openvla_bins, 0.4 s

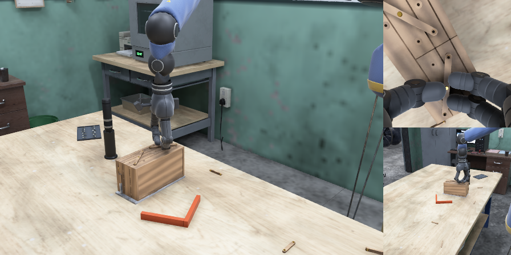R -89 57 1153, -1 92 40, -27 -38 88, 1, tips 0 -13 158, 15 10 160, -15 11 160. Base. Camera 593, 0 -93 -37

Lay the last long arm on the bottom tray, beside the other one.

128 131 130 128 128 128 0 128 128 128 128 128 128 128 128 128 128 128 128
